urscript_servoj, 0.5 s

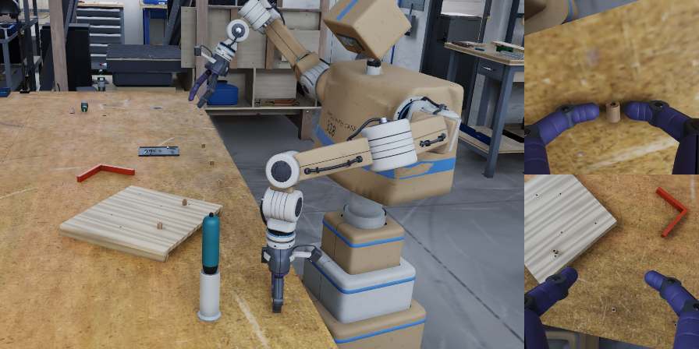R joints 155 49 -116 123 -77 14 -109, 426 -320 1049, 53 0 -85, 0 -100 0, 70, tips 0 -44 146, 0 43 147. L joints 104 37 -120 83 -68 11 23, 452 342 758, 0 0 -100, 38 92 0, 23, tips 0 20 130, 0 -19 130. Torso joints 388. Base. Camera 917 1258 1440, -39 -85 -35, -92 40 5
servoj([2.7014, 0.8568, -2.0327, 2.1420, -1.3417, 0.2442, -1.9033]) # right
rq_move(113) # right
set_thumb([0.000, -0.044, 0.146]) # right
set_index([0.000, 0.043, 0.147]) # right
servoj([1.8118, 0.6436, -2.0868, 1.4418, -1.1812, 0.1888, 0.4052]) # left
rq_move(209) # left
set_thumb([0.000, 0.020, 0.130]) # left
set_index([0.000, -0.019, 0.130]) # left
set_torso([0.388])
set_base([0.000, 0.000, 0.0000])

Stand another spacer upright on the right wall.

servoj([1.8102, 0.6442, -2.0871, 1.4420, -1.1794, 0.1884, 0.4055]) # left
rq_move(226) # left
set_thumb([0.000, 0.016, 0.129]) # left
set_index([0.000, -0.014, 0.128]) # left
